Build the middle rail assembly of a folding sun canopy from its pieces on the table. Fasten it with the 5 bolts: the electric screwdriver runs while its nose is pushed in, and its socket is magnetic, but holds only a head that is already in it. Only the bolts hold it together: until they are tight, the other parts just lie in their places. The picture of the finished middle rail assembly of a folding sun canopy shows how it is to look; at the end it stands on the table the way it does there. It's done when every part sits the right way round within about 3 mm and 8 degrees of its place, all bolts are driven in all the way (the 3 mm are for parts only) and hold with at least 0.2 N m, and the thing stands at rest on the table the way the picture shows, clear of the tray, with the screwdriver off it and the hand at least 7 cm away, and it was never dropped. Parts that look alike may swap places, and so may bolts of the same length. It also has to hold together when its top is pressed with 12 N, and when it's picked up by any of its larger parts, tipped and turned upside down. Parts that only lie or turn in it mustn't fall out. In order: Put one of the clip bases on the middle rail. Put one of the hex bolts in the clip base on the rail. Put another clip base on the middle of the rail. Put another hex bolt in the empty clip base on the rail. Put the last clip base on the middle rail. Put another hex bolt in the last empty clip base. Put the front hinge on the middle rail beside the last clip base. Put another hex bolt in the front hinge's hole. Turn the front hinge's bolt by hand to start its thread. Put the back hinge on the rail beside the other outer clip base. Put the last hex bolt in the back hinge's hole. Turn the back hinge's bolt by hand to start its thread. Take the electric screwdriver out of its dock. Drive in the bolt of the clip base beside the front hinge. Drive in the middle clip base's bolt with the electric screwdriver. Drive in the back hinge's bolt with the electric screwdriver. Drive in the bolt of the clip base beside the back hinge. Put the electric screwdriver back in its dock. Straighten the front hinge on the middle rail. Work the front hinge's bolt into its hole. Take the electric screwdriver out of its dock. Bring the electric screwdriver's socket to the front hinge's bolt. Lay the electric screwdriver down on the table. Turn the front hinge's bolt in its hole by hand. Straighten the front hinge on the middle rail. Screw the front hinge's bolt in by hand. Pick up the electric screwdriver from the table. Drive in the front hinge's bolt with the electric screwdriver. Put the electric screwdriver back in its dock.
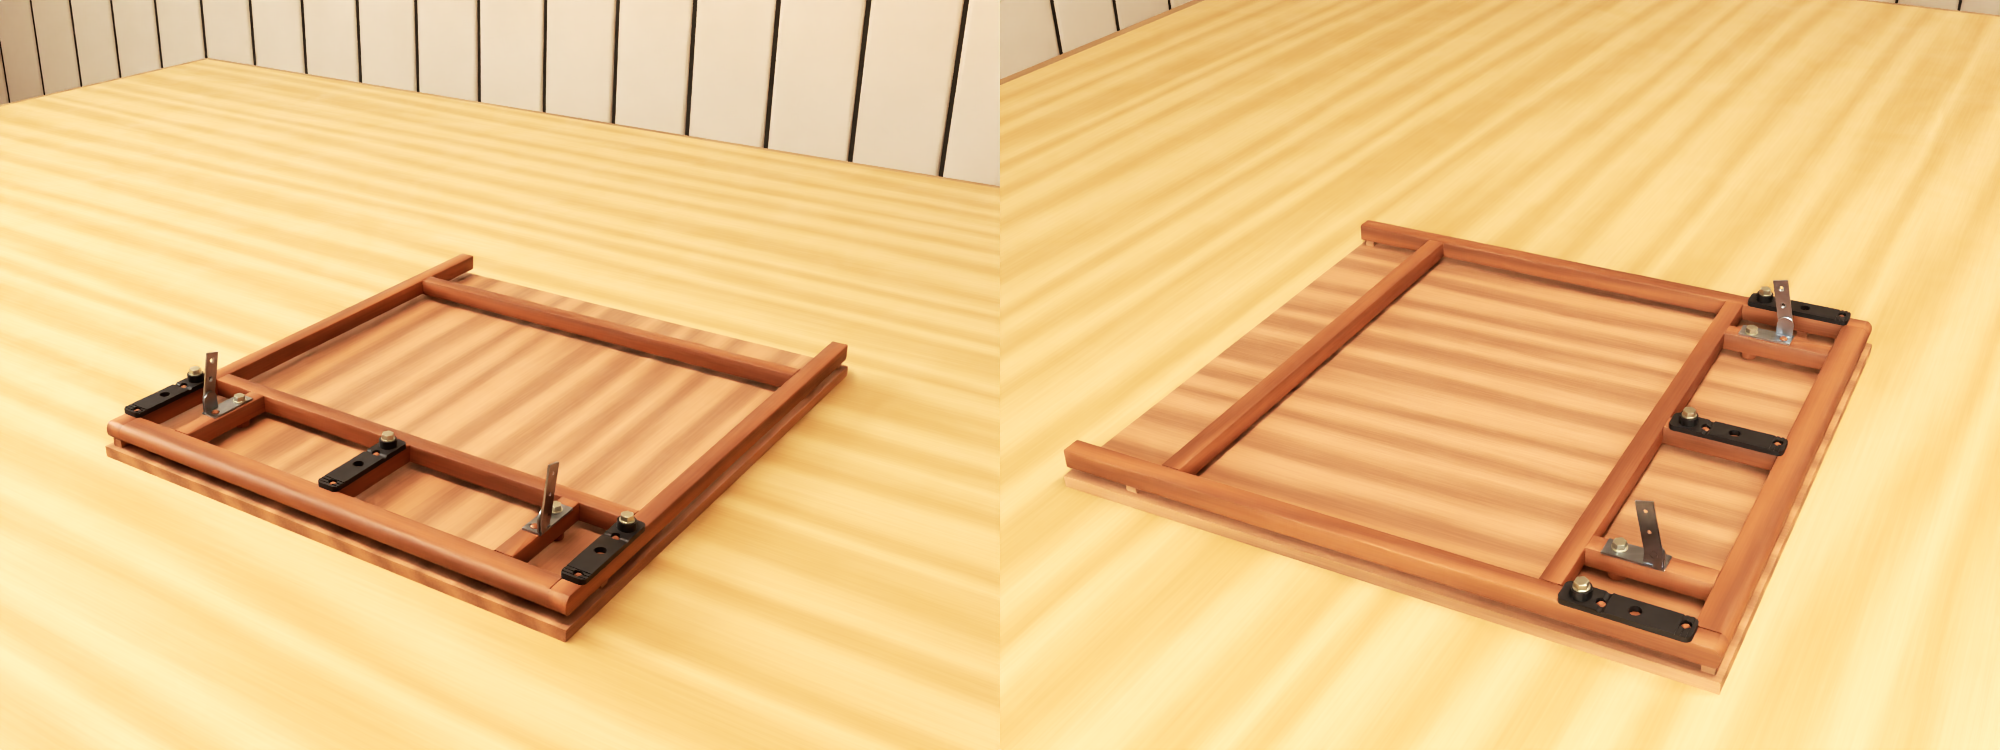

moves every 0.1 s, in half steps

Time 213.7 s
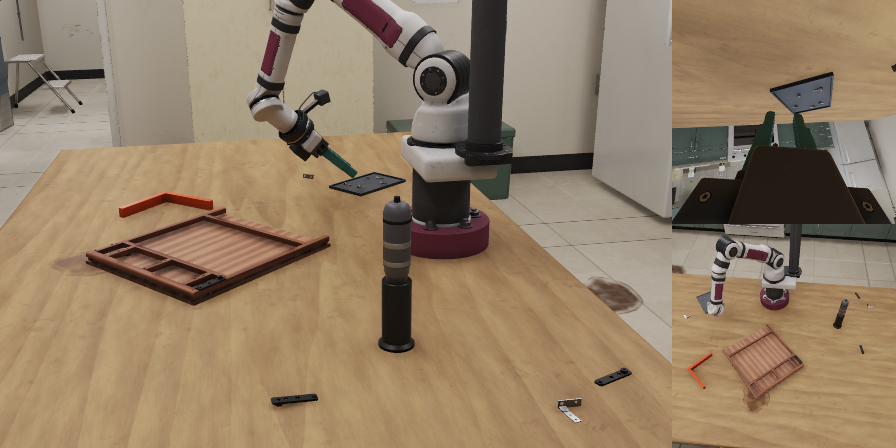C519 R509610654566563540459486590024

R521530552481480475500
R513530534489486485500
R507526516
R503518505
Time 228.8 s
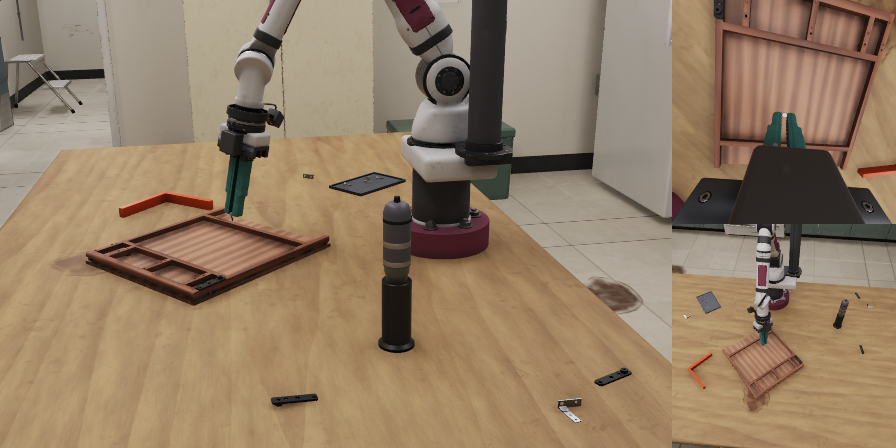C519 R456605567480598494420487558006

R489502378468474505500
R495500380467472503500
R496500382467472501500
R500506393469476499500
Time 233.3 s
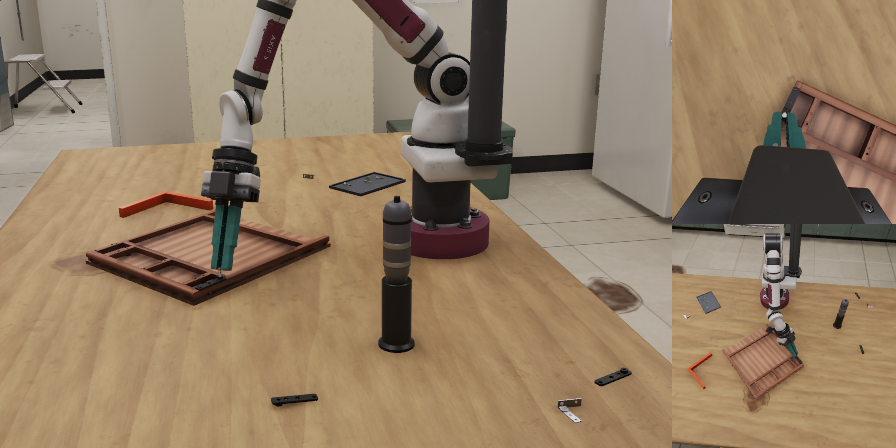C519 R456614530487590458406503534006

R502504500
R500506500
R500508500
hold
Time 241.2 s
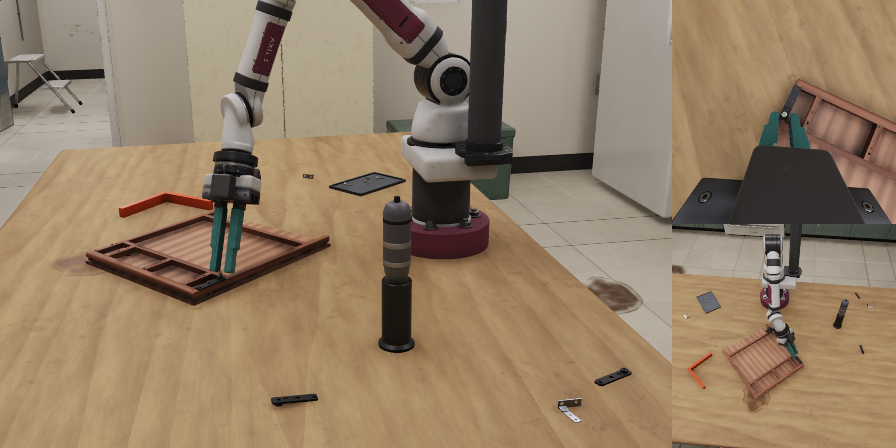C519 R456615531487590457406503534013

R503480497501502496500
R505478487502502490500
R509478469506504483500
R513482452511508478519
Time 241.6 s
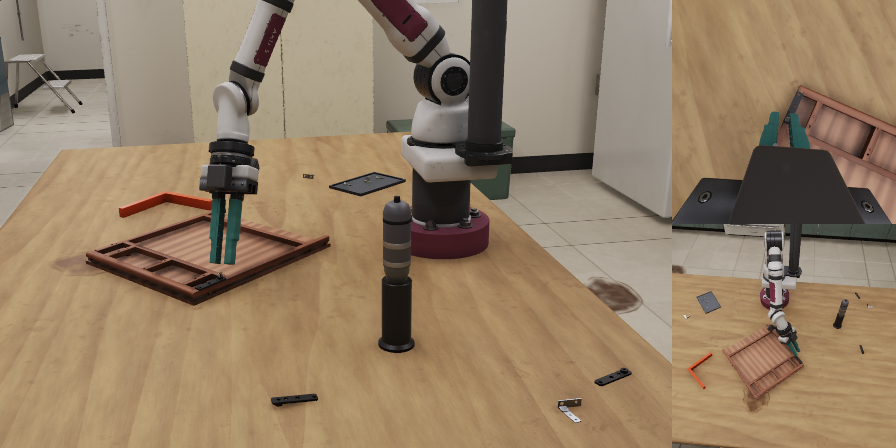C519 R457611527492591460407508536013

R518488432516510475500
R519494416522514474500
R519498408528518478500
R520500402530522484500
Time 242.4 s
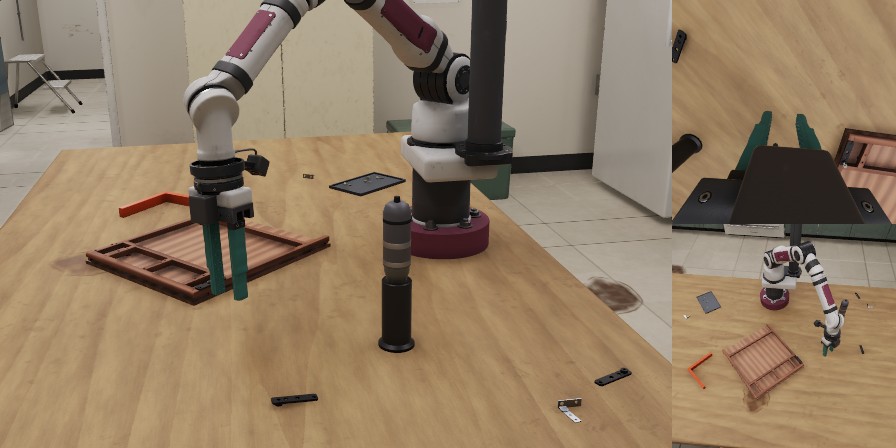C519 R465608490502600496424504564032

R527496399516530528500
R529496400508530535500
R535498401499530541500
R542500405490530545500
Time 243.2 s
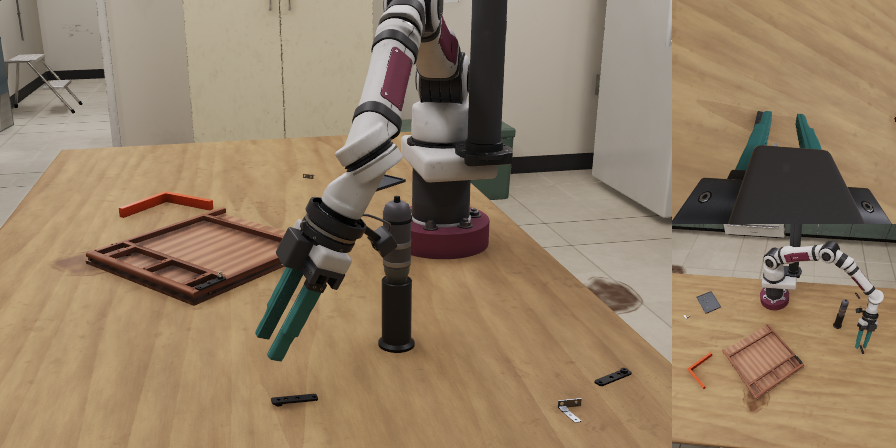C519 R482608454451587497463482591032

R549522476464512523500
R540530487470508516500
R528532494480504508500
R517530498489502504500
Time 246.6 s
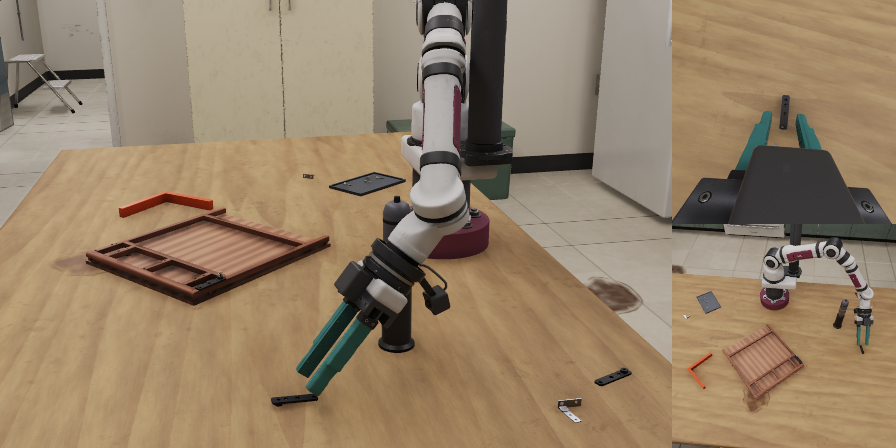C519 R491617450439577481470500595032

R498508502500502500508
R498510502500502500497
R500512502
R500512502
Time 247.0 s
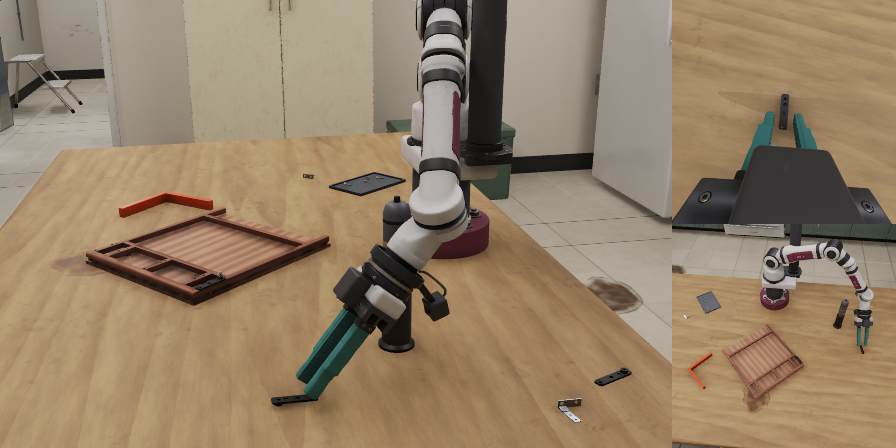C519 R491619450439577482472500596025

R500512502500500500497
R500512500
R500508498
R500506500
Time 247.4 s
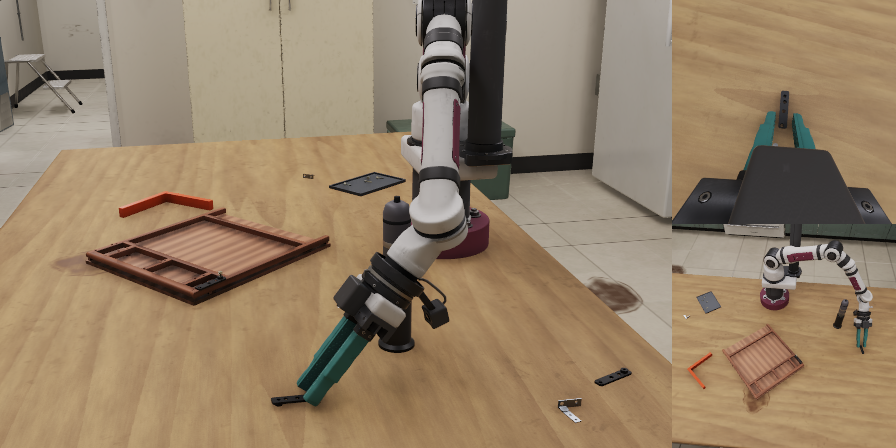C519 R491622450439577482472500596022

R500506500
R500500500
hold
hold
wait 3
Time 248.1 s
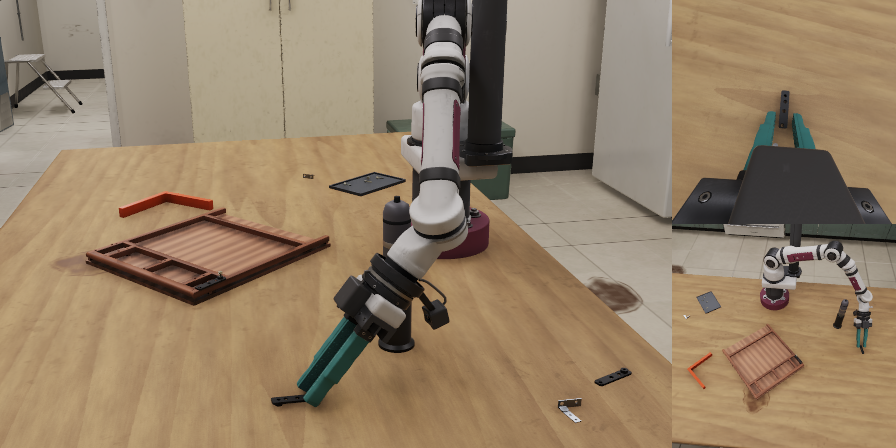C519 R491622450439577482472500596022

R500500500500500500497
hold
R500500500500500500497
hold
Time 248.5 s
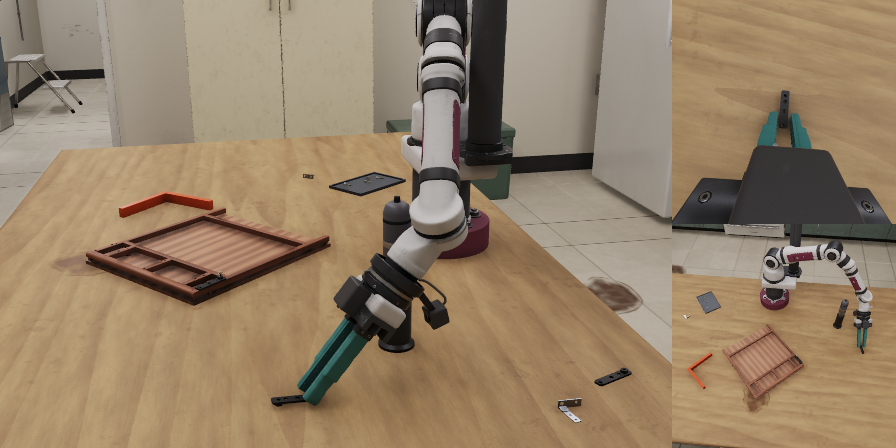C519 R491622450439577482472500596016

R500500500500500500497
hold
R500500500500500500497
hold
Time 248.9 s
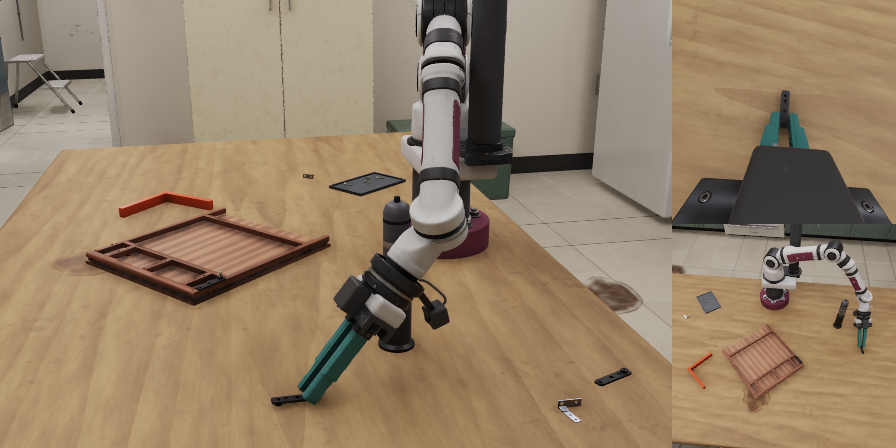C519 R491622450439577482472500596012

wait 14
R498496500
R498490500
R500478502
R500464502
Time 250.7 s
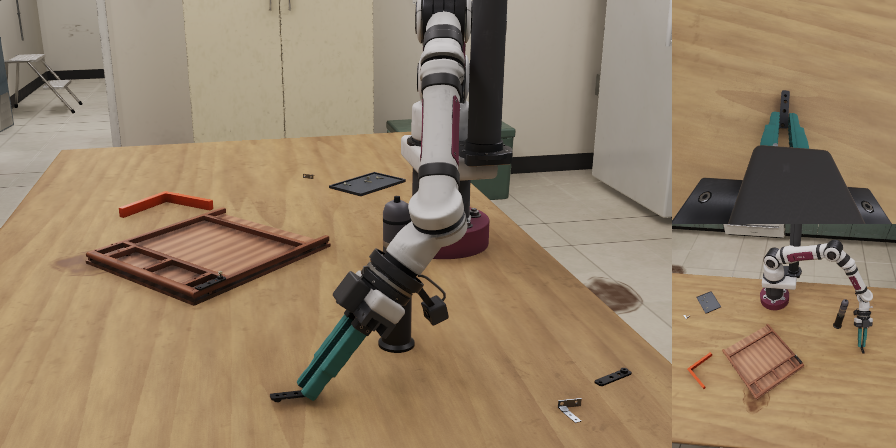C519 R491620450439577482472500596012

R499452504502502500500
R498446510506508499500
R493452521513516495500
R488466536521524490500
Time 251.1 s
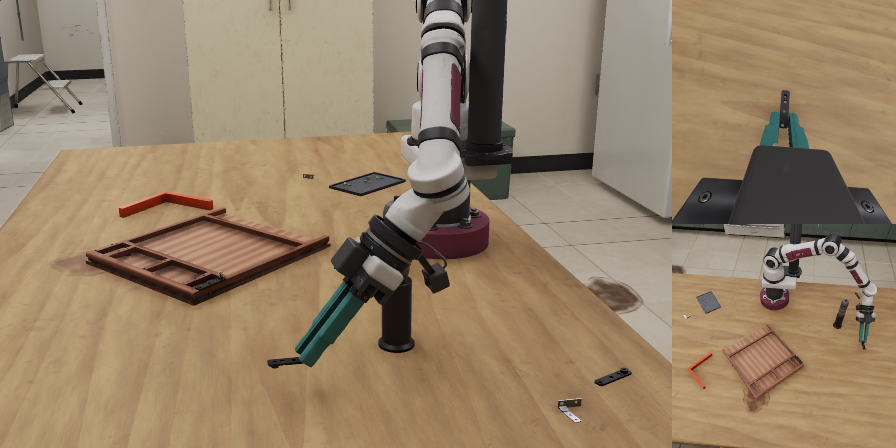C519 R490609453439578489477496597012

R485478550527532488500
R485490558531536482500
R486496562532540475500
R488498563531540470500
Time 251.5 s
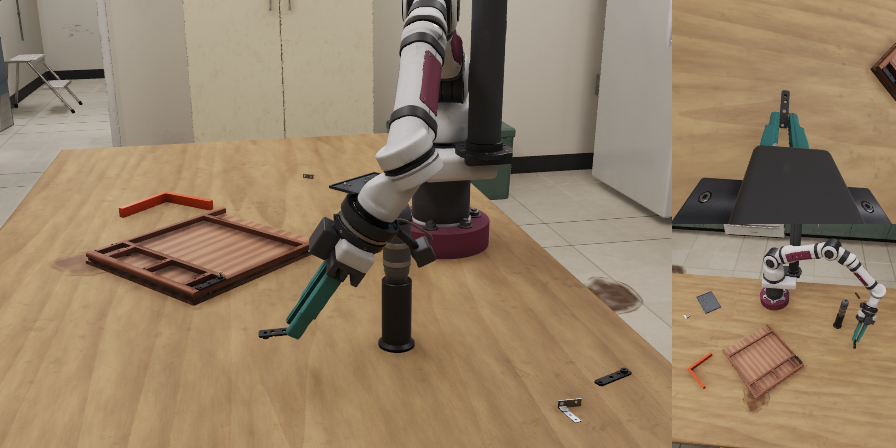C519 R486606464450585519499478598012

R490500561528538465500
R491500559525536463500
R493500560521534460500
R495500558516534456500
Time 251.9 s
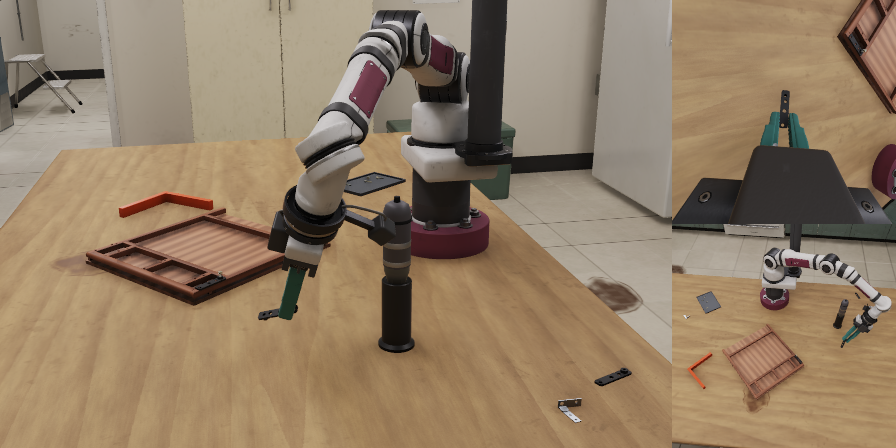C519 R484605476481588543515459590012

R496500554511534453500
R497500551505532452500
R495500548499530452500
R493500548494530454500
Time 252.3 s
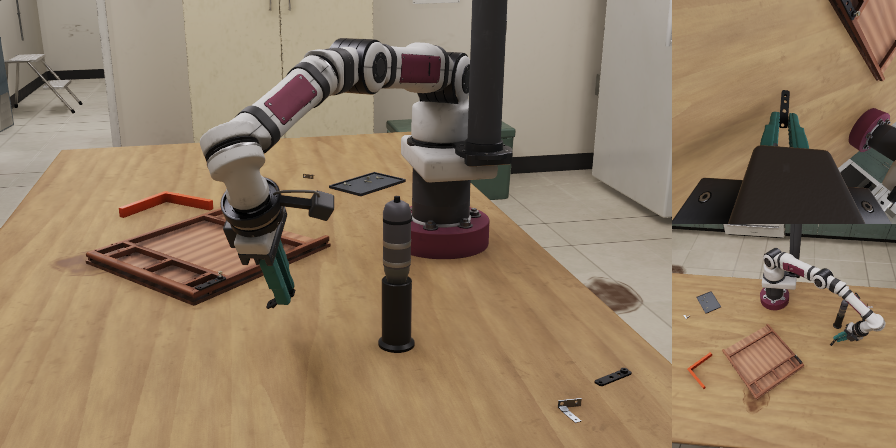C519 R484605486521586546519450585012

R494500546490532455500
R494500544486530454500
R493498541481530457500
R494498537476530460500
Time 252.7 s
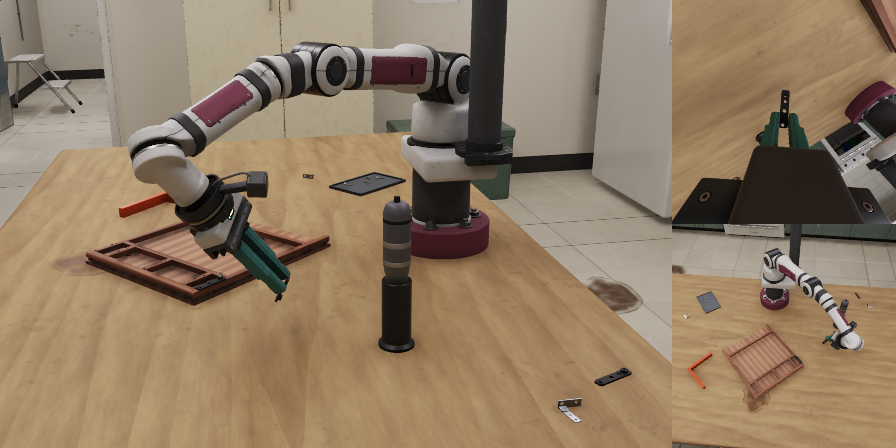C519 R482605495557577529522453585012

R492500535472530463500
R490502533467530466500
R489502532464530469500
R485500531463530473500
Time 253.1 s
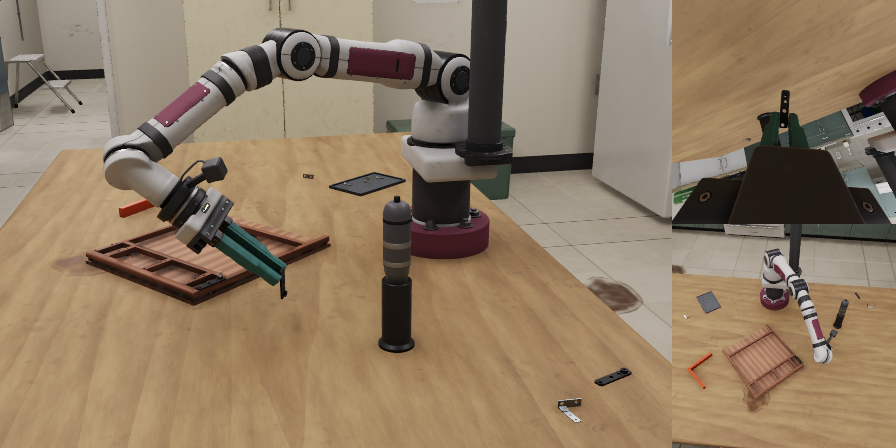C519 R480605502578563497531467589012

R483498529461532475500
R483500529458532478500
R484502527459532482500
R482506525464530488500
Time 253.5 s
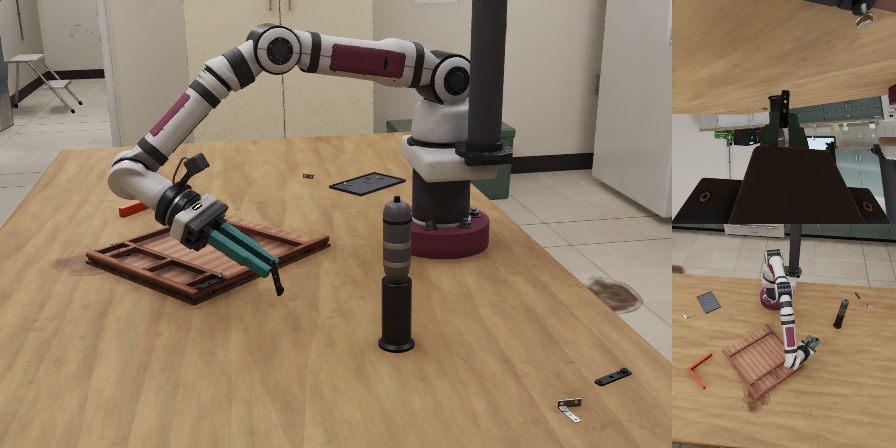C519 R477605508581544462548487587012

R485512521469524491500
R490522516477518495500
R493528511489510502500
R492530508502504509500
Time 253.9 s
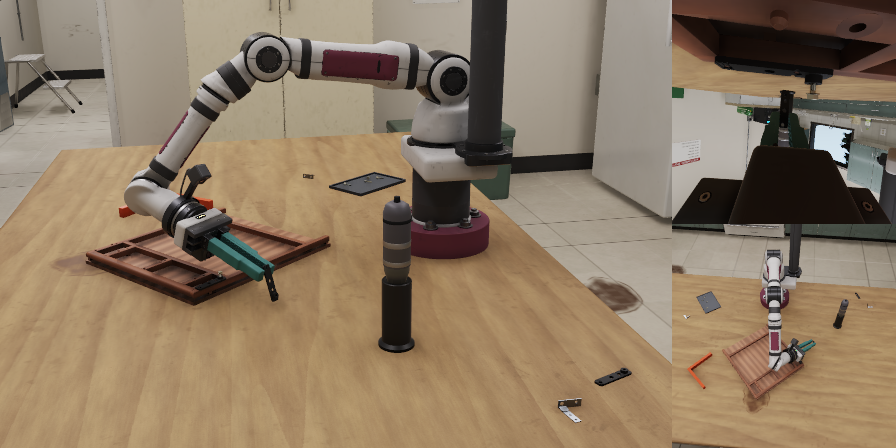C519 R475609512576533444559500581012

R490528508512500517500
R486524509520500527500
R483520512528500537500
R478516515533500544500
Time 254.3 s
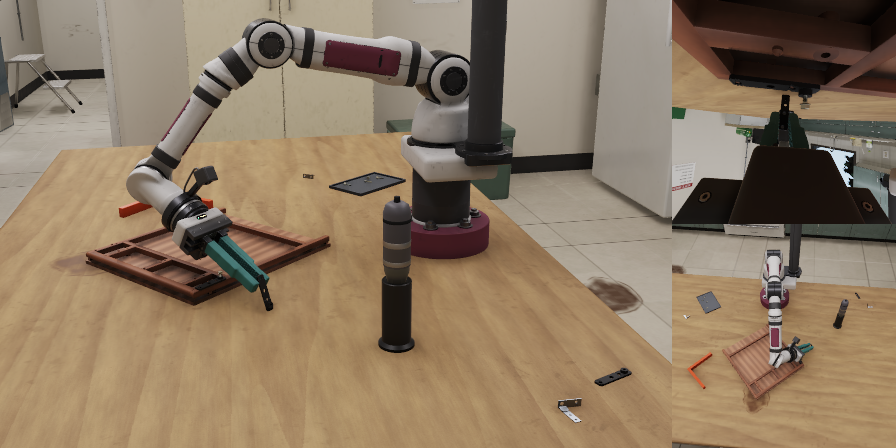C519 R472614514569552450560500580012

R478514515534500547500
R480514516534500547500
R482516514536498547500
R483516512537498545500
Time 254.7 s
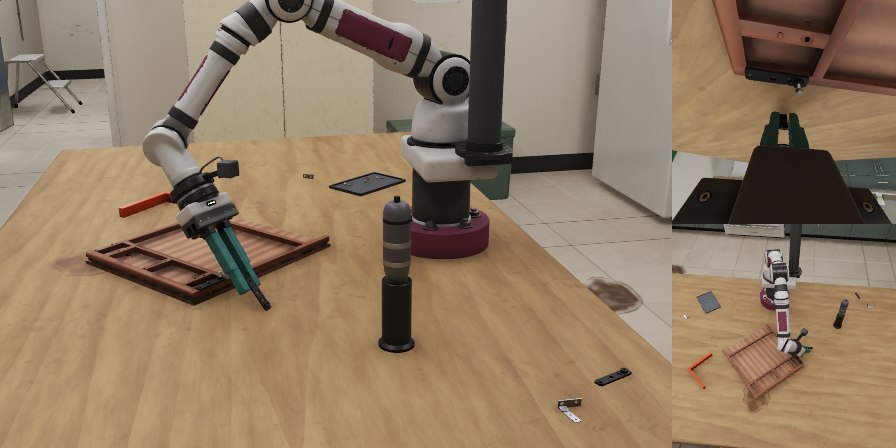C519 R468617517546582466560500580012

R483518511535500545500
R485520511534500547500
R490518510533500544500
R492514506528500539500
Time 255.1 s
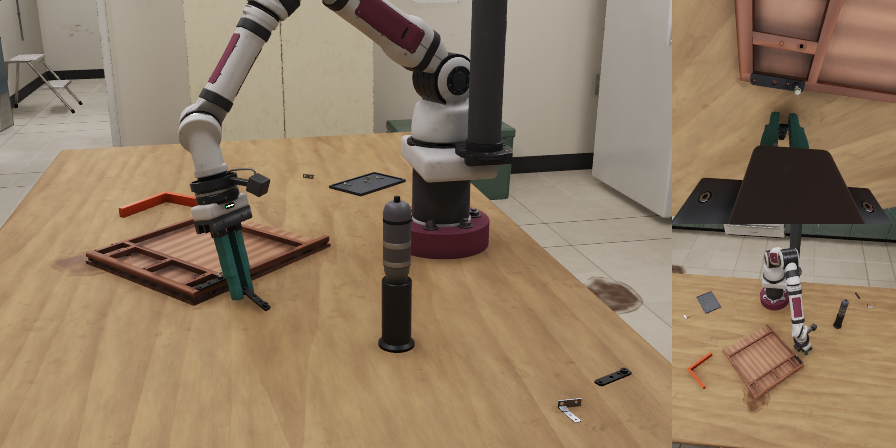C519 R465621519517598488560499580012

R493512503522498530500
R496508499516498520500
R498504500509500512514
hold
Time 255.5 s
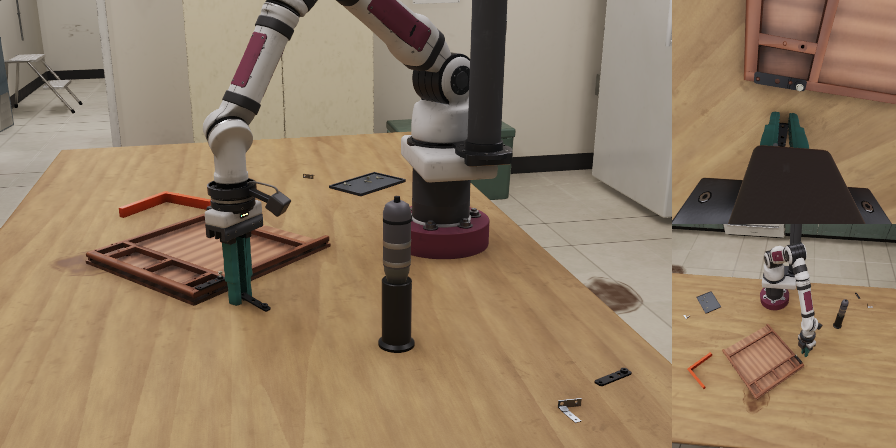C519 R464623519501600500559500580017

hold
hold
R502498498
R508496494
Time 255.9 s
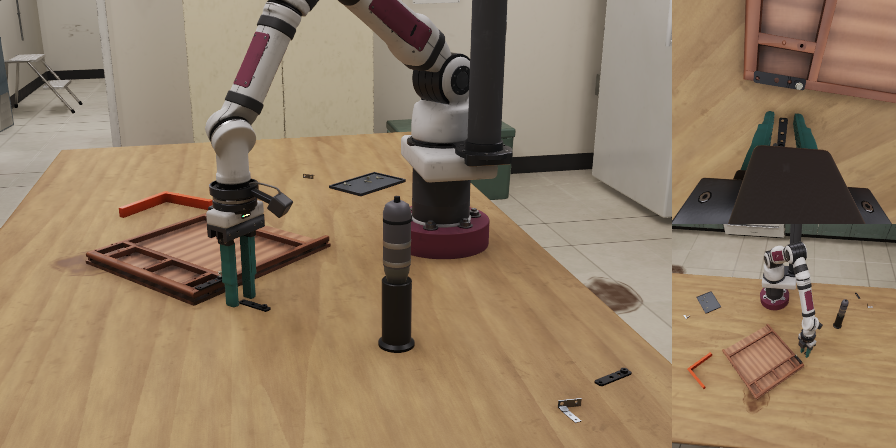C519 R464623519500600500560500580026

R515494489
R522492483
R522492483
R520494486
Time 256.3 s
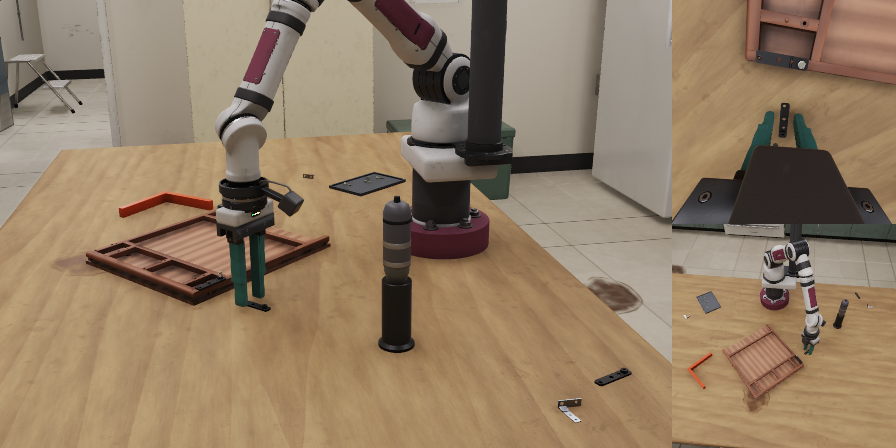C519 R468621516500600500560500580026

R512498491
hold
hold
hold
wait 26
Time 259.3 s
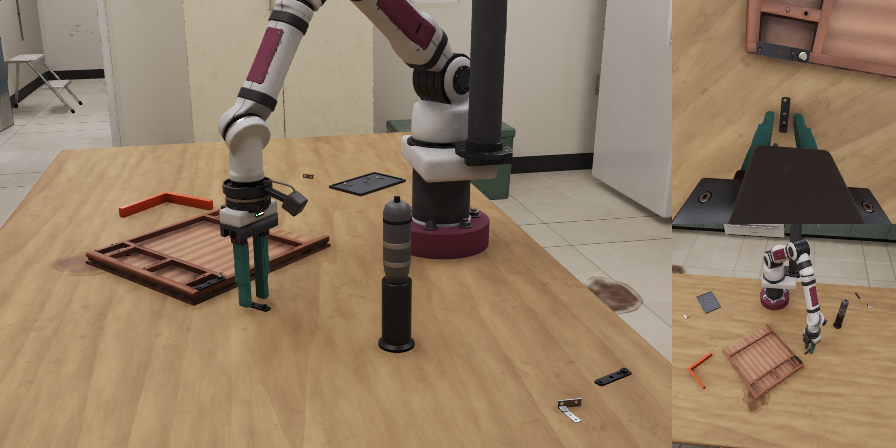C519 R470621515500600500560500580026

R500500500500500500496
hold
R500502502500498500500
R500506502
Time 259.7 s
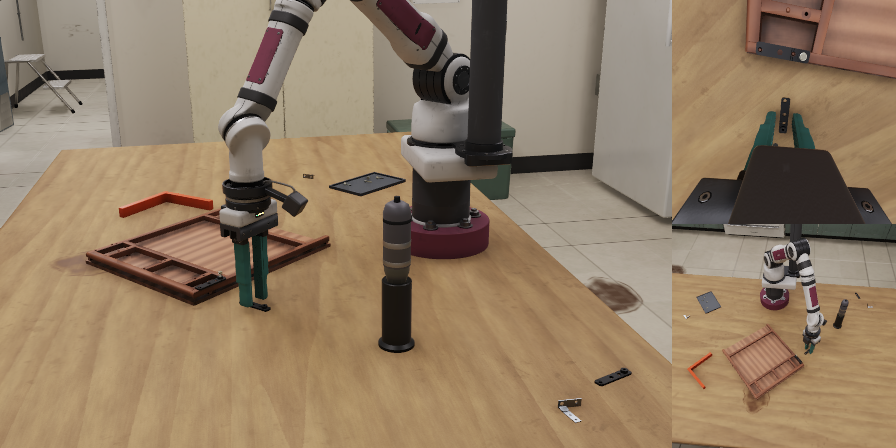C519 R469621515500600500559500581022

R502510500
R502510498
R500508500
R500506500
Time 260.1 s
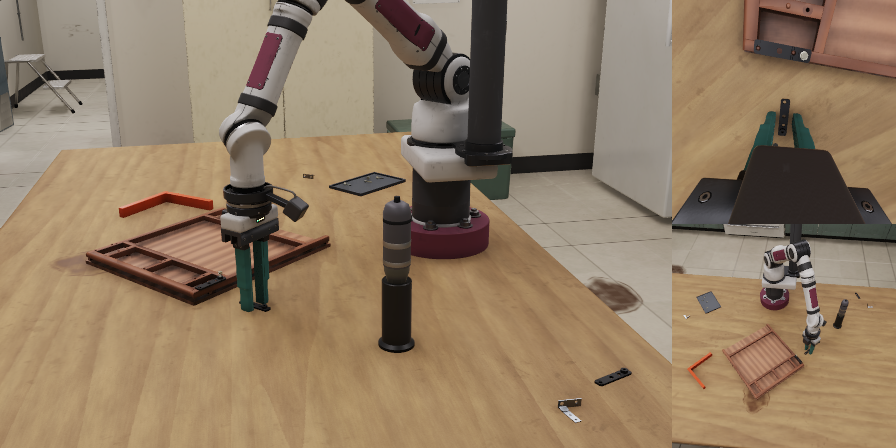C519 R470623515500600500559500581022

R500506500
R500500500
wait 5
R500500500500500500496
hold
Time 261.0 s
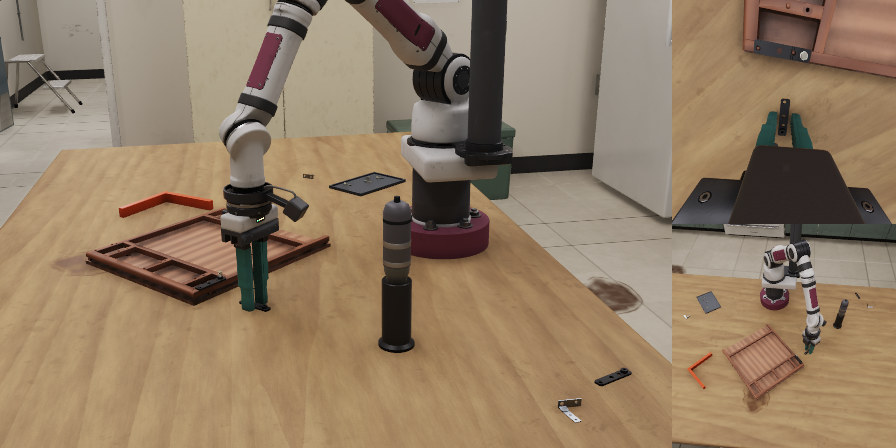C519 R470623515500600500559500581018

R500500500500500500496
hold
R500500500500500500496
hold
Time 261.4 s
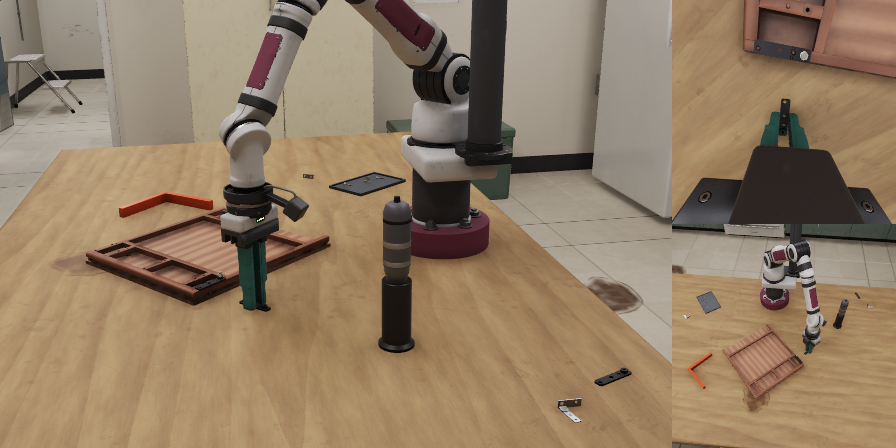C519 R470623515500600500559500581011

R500500500500500500497
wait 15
R500496500
R500490500
R498482502500498500500
R492472506500492500500
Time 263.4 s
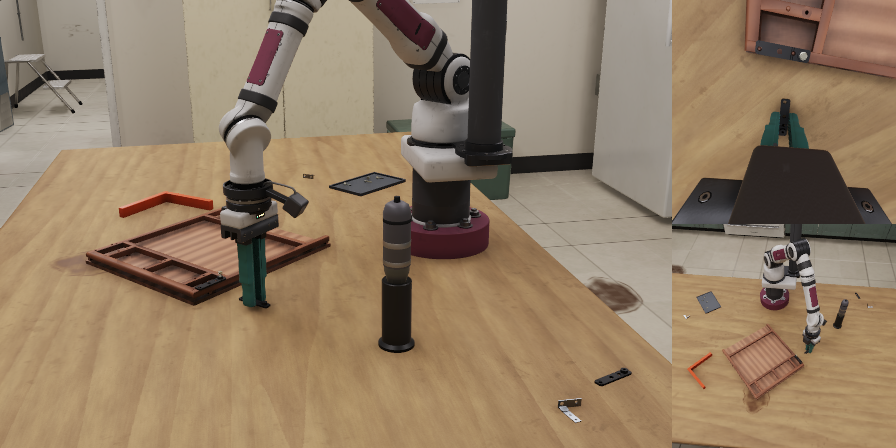C519 R470621515500600500559500581011

R480464514500482500500
R463460526500464500500
R446464539500446500500
R429472550500430500500
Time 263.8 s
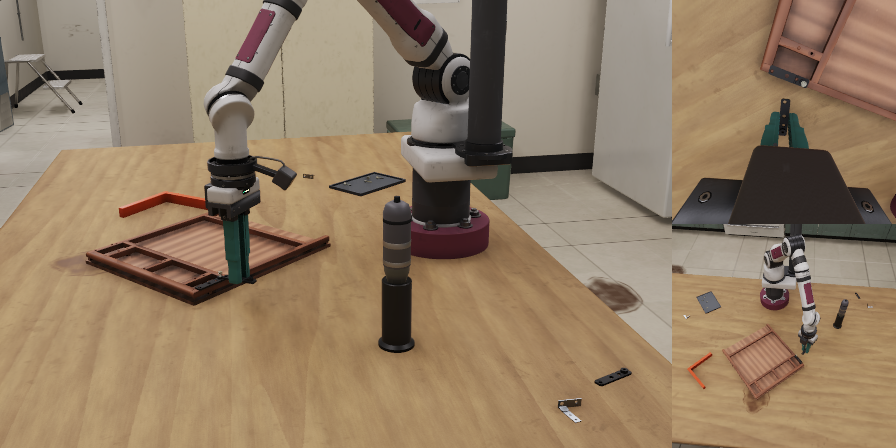C519 R463613521500600500537500593011

R420478556502420502500
R415484559502416502500
R414488562502414502500
R414492564502414502500
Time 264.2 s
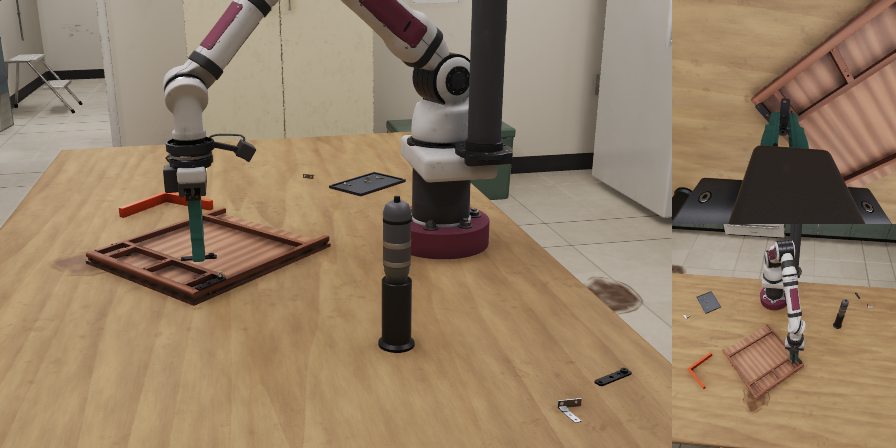C519 R446609533500600499479501598011

R416498563502416502500
R424504556502424502500
R438512547501438504500
R456522533501456504500
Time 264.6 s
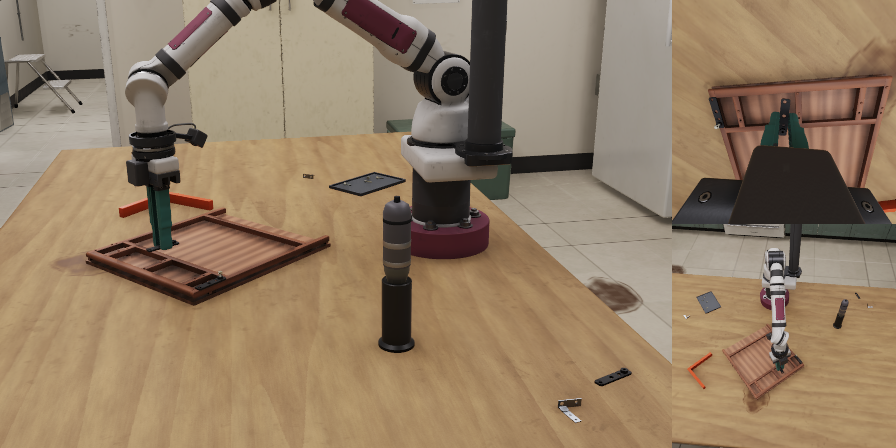C519 R430610545500600499432500573011

R473524520502474502500
R486520509502488502500
R496514501
hold
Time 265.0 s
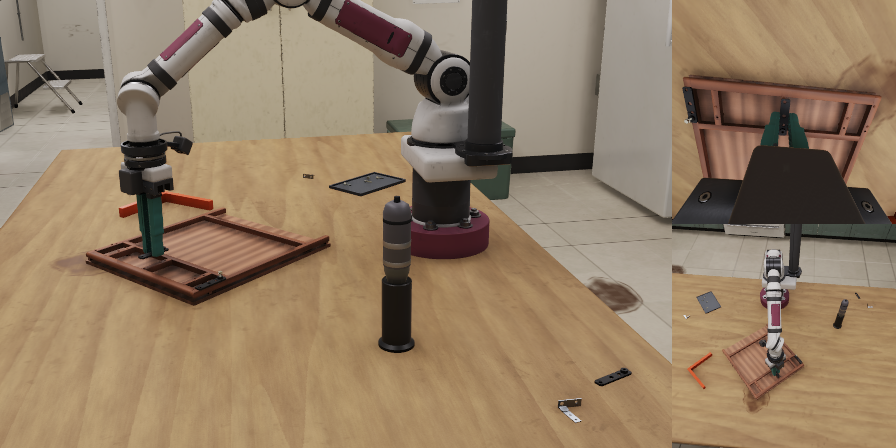C519 R427614547499600500423499564011

hold
R500500500
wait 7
R500502500
R502506500
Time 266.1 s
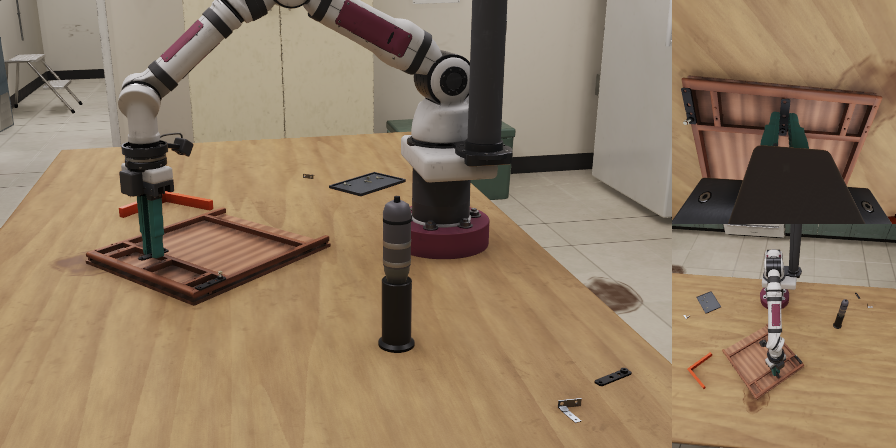C519 R427614547498600500423499564011

R502510500
R502512502500500498500
R502512502
R500510502
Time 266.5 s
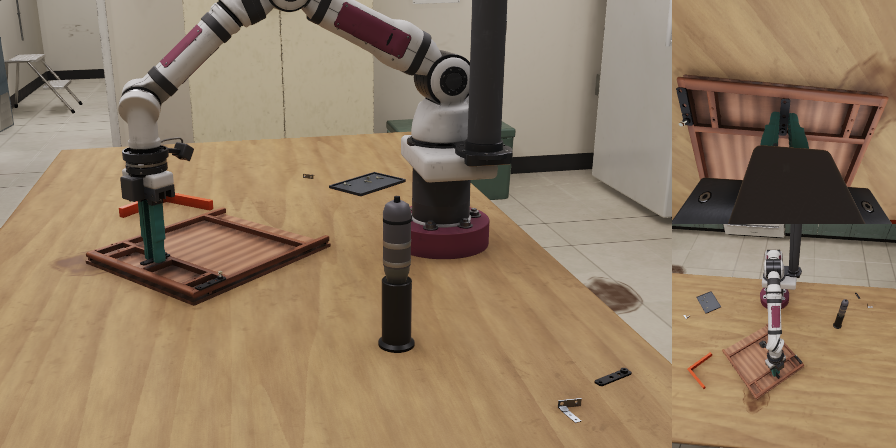C519 R427617548499600500423499564011

R500508500
R500506500
R500504500
hold
R500502498
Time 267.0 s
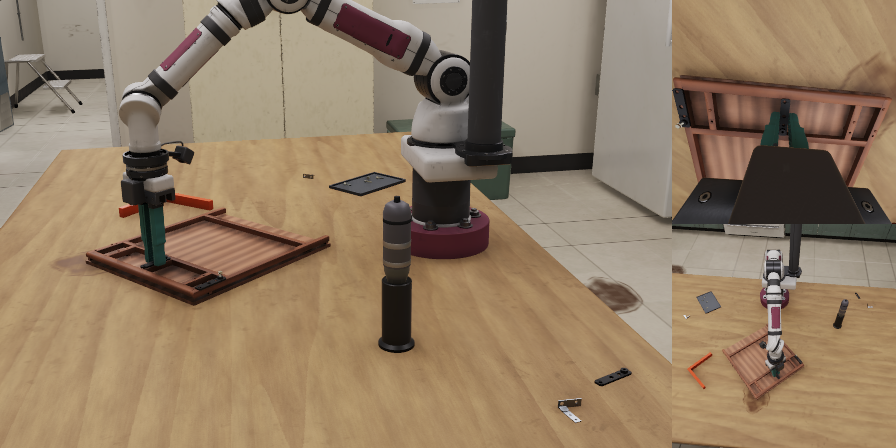C519 R427618548499600500423499564011

hold
R500504500
hold
R500502500
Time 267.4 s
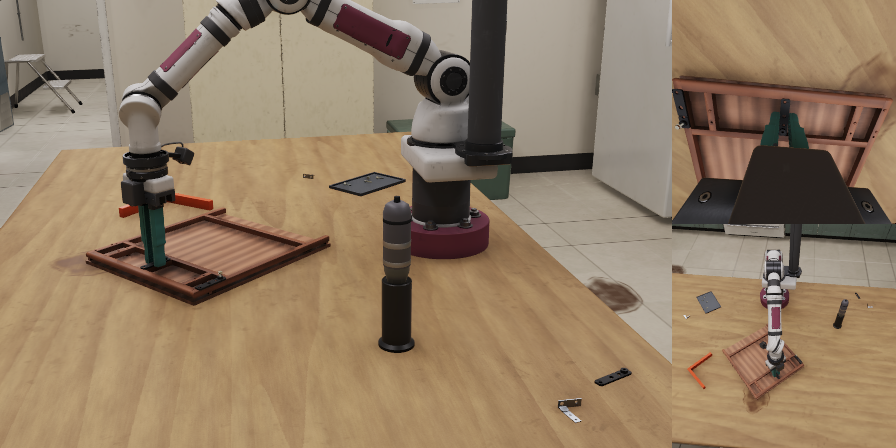C519 R427618547499600500423499564011

R500500500
hold
hold
hold
hold
hold
hold
hold
hold
hold
hold
hold
R500500500500500500509
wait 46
R500498500
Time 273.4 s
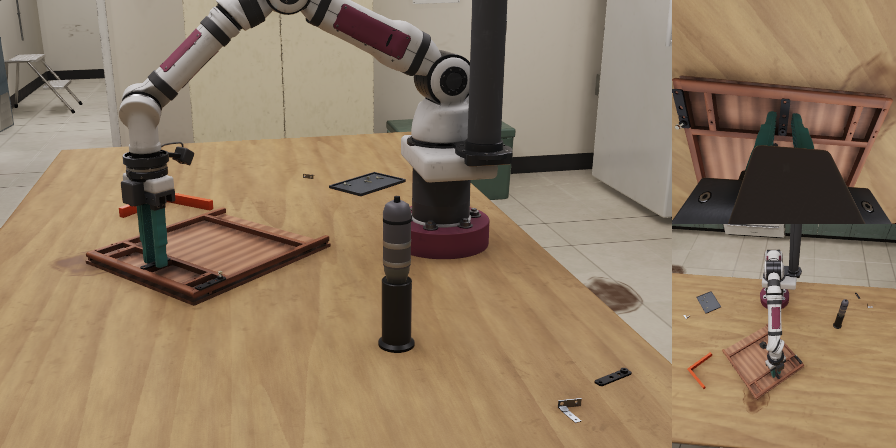C519 R427618547499600500423499564020

R500492498
R502482502
R509472514500502498500
R520468529503504495504
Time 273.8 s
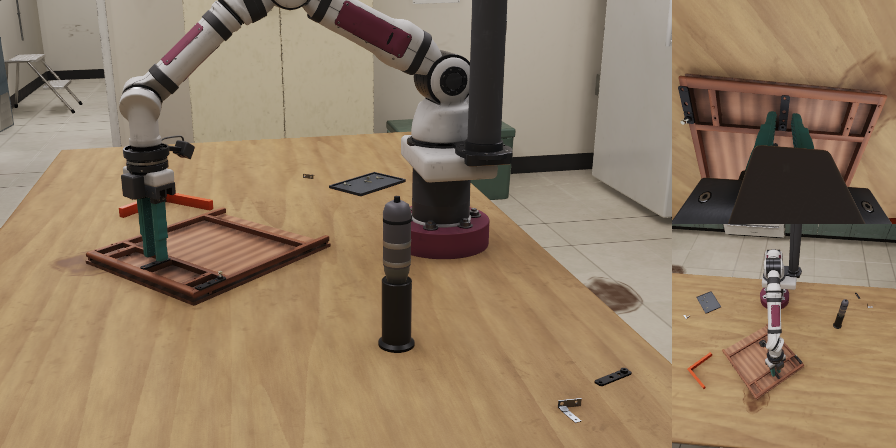C519 R428615548499600500424499565020

R534470549508508492500
R546474568511512488500
R559480583513514487500
R565486593516516485500
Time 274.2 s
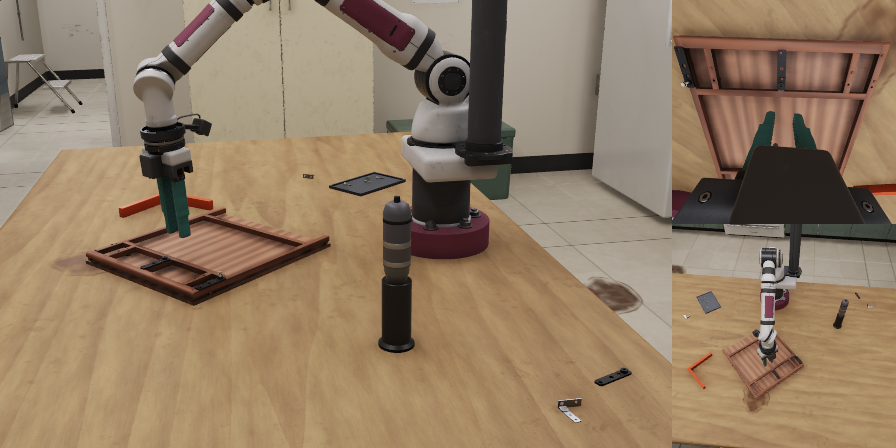C519 R437609561506600506429500570024

R568492600516516483500
R567494601515516481500
R569492602515518481500
R569492602515518481500
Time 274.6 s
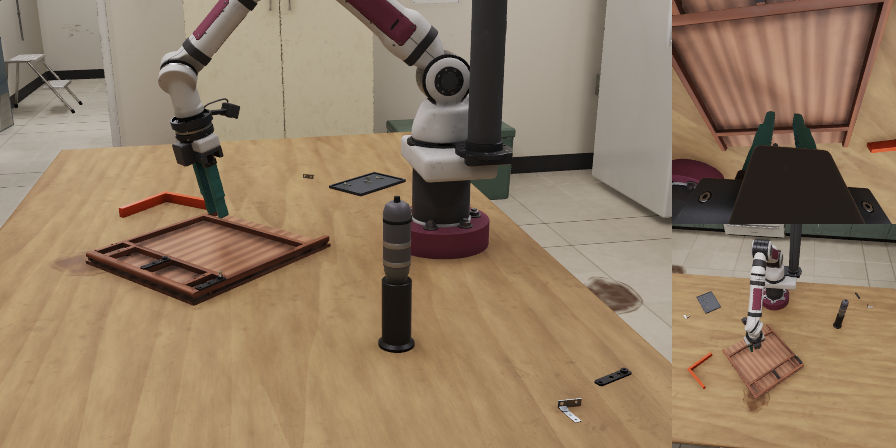C519 R451607581518597513438501578024

R567492601515518481500
R566496599513518478500
R568498598513518478500
R570500596513520478500
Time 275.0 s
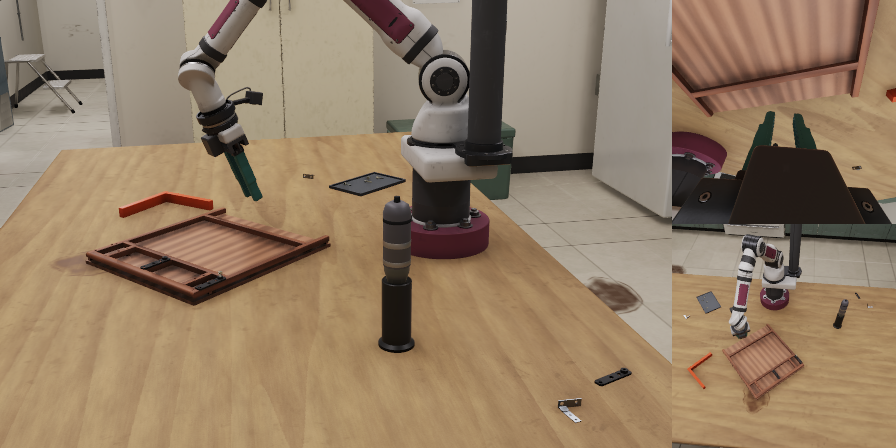C519 R464606602533593518448502586024

R573498595513520480500
R571496594511520480500
R571496594511518480500
R571498594509518477500
